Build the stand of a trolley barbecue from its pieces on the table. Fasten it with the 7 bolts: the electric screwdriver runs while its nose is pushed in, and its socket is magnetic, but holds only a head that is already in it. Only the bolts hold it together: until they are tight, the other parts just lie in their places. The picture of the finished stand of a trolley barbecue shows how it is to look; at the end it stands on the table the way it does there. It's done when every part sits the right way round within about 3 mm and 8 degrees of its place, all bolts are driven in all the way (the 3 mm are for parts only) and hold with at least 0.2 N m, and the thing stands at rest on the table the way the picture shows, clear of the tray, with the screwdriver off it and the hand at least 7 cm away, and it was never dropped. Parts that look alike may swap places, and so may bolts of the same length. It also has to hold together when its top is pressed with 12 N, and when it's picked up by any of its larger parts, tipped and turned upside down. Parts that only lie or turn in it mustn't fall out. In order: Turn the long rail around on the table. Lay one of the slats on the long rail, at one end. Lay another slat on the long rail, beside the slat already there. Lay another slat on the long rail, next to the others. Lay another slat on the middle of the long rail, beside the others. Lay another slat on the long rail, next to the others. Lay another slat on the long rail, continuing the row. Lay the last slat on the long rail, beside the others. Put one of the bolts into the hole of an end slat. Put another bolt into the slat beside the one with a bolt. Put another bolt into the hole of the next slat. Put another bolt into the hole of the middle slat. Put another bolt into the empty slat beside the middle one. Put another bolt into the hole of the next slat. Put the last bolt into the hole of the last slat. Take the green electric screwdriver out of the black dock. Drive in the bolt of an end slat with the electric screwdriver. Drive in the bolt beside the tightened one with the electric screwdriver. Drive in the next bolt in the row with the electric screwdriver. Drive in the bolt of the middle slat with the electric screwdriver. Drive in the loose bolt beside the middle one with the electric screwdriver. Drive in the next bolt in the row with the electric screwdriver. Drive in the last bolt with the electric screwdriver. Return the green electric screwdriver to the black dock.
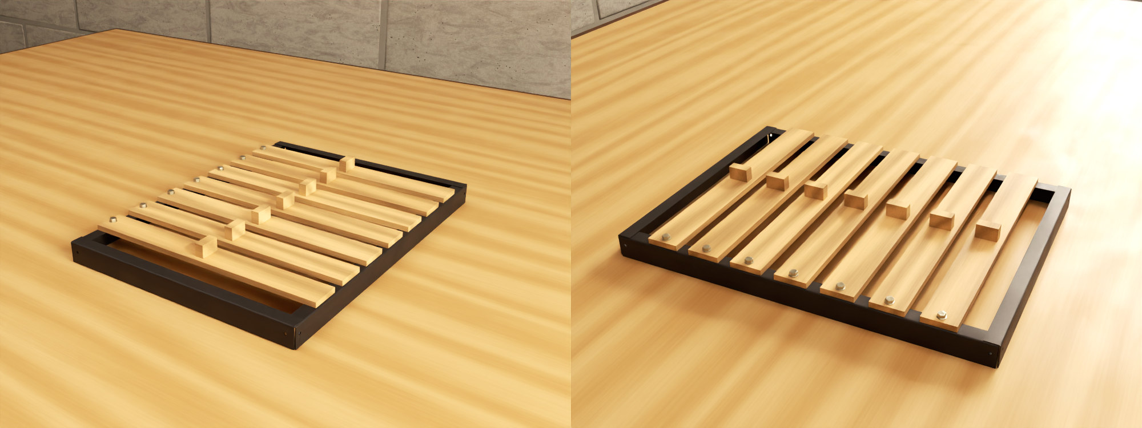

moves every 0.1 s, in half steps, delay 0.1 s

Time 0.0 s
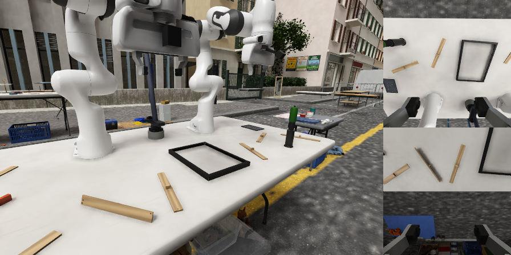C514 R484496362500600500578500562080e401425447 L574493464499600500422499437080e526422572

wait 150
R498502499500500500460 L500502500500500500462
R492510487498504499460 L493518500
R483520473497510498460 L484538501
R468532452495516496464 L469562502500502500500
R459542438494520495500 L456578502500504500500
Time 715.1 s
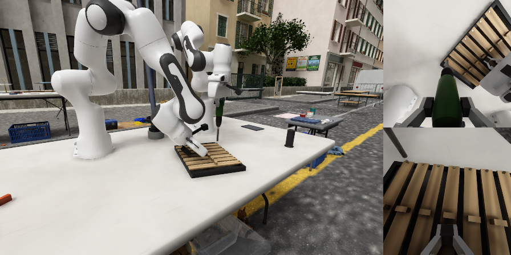C514 R515579450566569529541499409000e435446431 L538530485500600500445500417038e494430585

hold
hold
hold
hold
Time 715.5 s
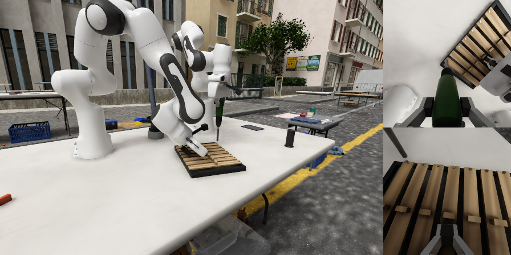C514 R515579450566569529541499409000e435446431 L538530485500600500445500417038e494430585

hold
hold
hold
hold
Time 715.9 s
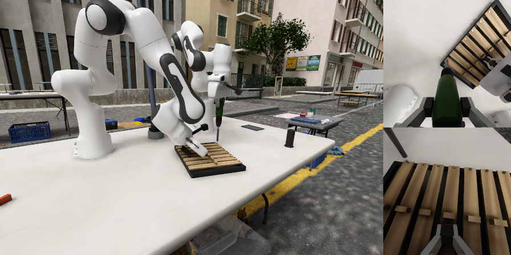C514 R515579450566569529541499409000e435446431 L538530485500600500445500417038e494430585

hold
hold
hold
hold
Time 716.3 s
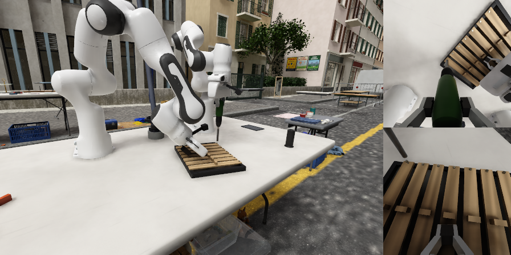C514 R515579450566569529541499409000e435446431 L538530485500600500445500417038e494430585

hold
hold
hold
hold
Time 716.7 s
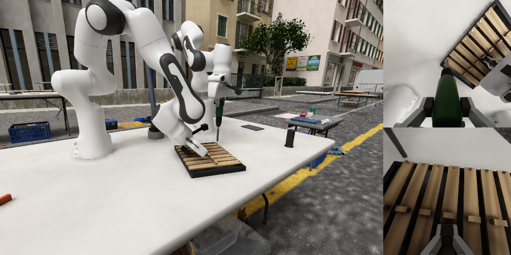C514 R515579450566569529541499409000e435446431 L538530485500600500445500417038e494430585

hold
hold
hold
hold
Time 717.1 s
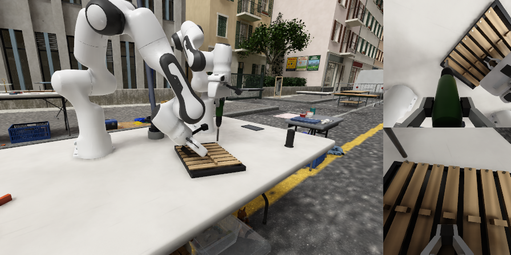C514 R515579450566569529541499409000e435446431 L538530485500600500445500417038e494430585

hold
hold
hold
hold
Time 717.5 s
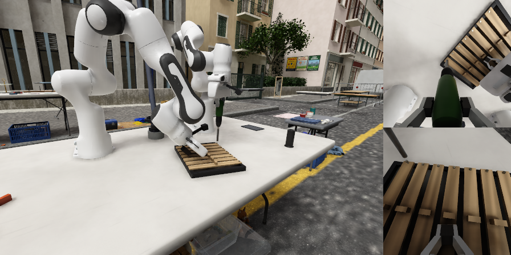C514 R515579450566569529541499409000e435446431 L538530485500600500445500417038e494430585

hold
L498500499
L494508501
L493512502
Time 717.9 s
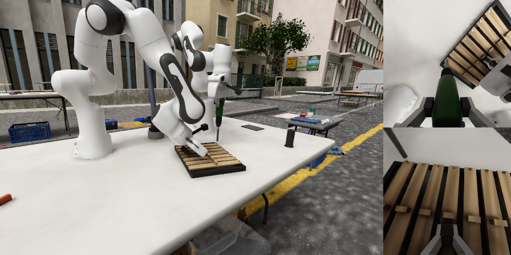C514 R515579450566569529541499409000e435446431 L537531485500600499445500416038e494430585

L495510504
L499506502
L502504501
L502504501
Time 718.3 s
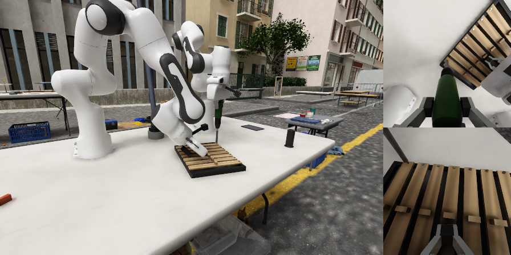C514 R515579450566569529541499409000e435446431 L537533486500600500445500417038e494429584

L502504501
L502506501
L502506501
L500508500
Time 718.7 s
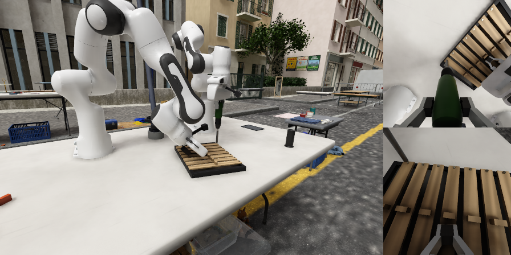C514 R515579450566569529541499409000e435446431 L537533486500600500445500417038e495429584

L500510500
L500510503
L500510503
hold
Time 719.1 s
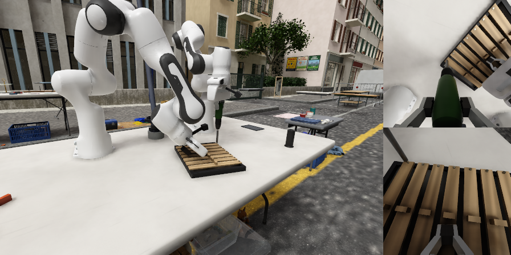C514 R515579450566569529541499409000e435446431 L537534486501600499445500416038e495429584

hold
hold
hold
hold
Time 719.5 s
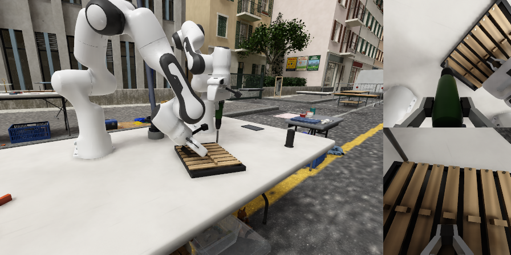C514 R515579450566569529541499409000e435446431 L537534486501600499445500417038e495429583

hold
hold
hold
hold
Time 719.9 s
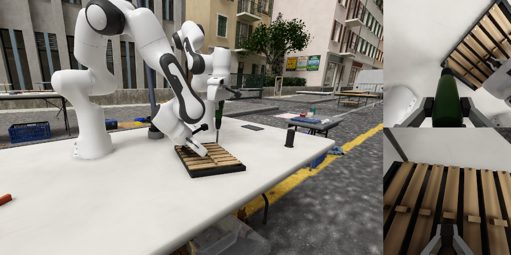C514 R515579450566569529541499409000e435446431 L537534486501600499445500416038e495429583

hold
hold
L502508501
hold
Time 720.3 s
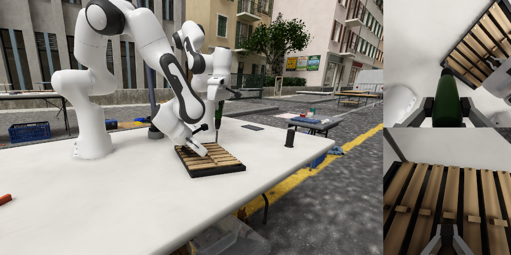C514 R515579450566569529541499409000e435446431 L537534486501600501445501417038e495429583

L498506499
L499500502
L499496502
L498498503
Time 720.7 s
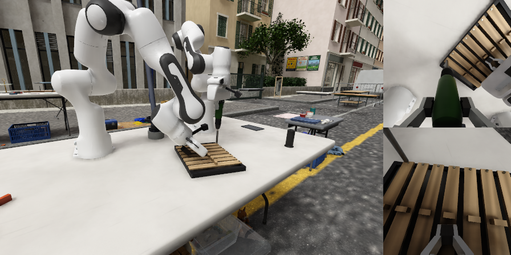C514 R515579450566569529541499409000e435446431 L537533486500600500445500416038e495429584

L496502502
L496502502
L497502500
L501504498
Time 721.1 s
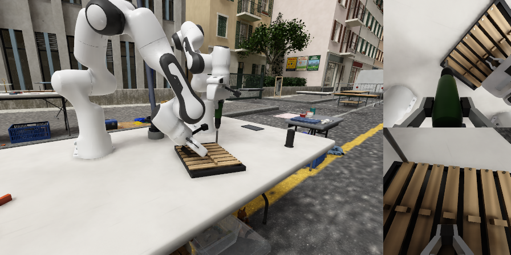C514 R515579450566569529541499409000e435446431 L537533486501600500445500417038e494430585

L505504496
L507504498
L507504498
L507504498
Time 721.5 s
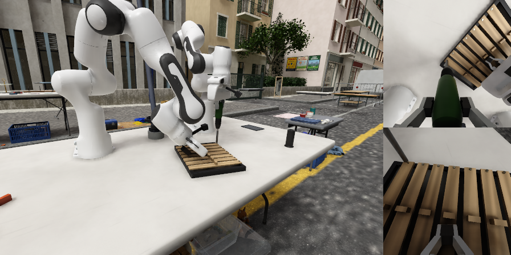C514 R515579450566569529541499409000e435446431 L538533486500600500445500417038e495429583

L506504499
L502504501
L498506503
L495508504
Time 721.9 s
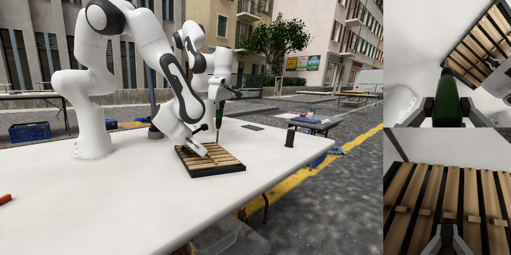C514 R515579450566569529541499409000e435446431 L538534486499600500445500417038e496429583

L496510502
L497510500
L500508500
hold
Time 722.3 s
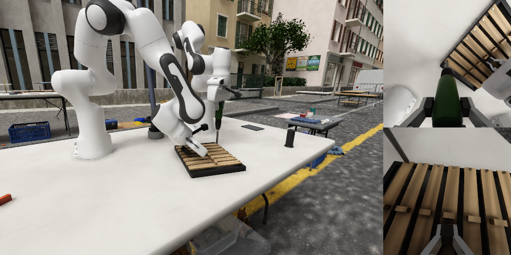C514 R515579450566569529541499409000e435446431 L537534486500600500445500417038e495429583

hold
L499506502
hold
hold
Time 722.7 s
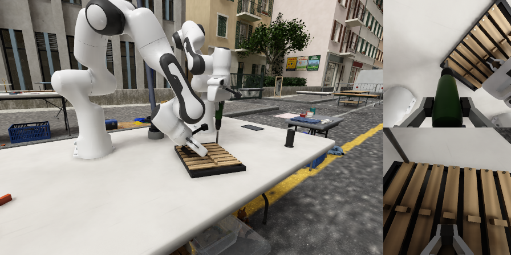C514 R515579450566569529541499409000e435446431 L537535486500600500445500416038e495429583

hold
L500508500
L499510502
hold
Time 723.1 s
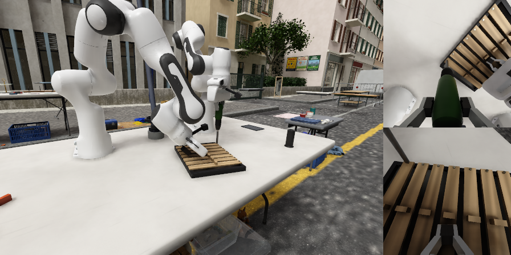C514 R515579450566569529541499409000e435446431 L537535486500600500445500416038e496429583

L499508502
hold
hold
hold
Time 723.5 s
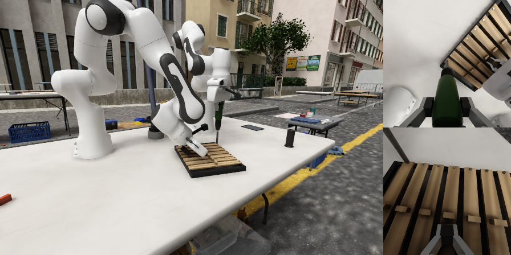C514 R515579450566569529541499409000e435446431 L537535486501600500445500416038e496429583

L500508500
hold
L499510502
hold
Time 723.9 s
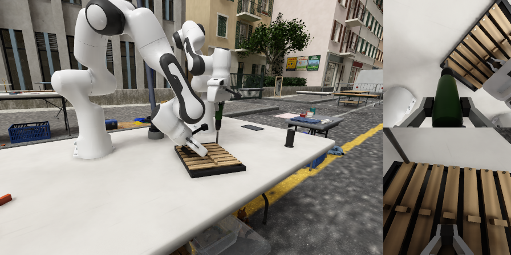C514 R515579450566569529541499409000e435446431 L537535486500600500445500416038e496428582

L500510503
L502510501
hold
L500510500
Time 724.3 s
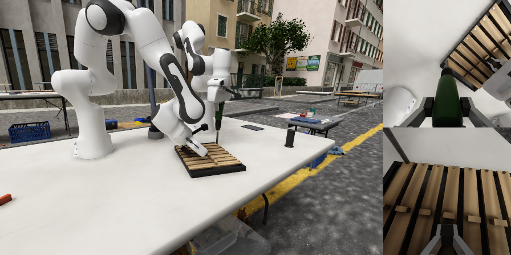C514 R515579450566569529541499409000e435446431 L538535486500600500445500416038e496428582

hold
L499510502
hold
hold
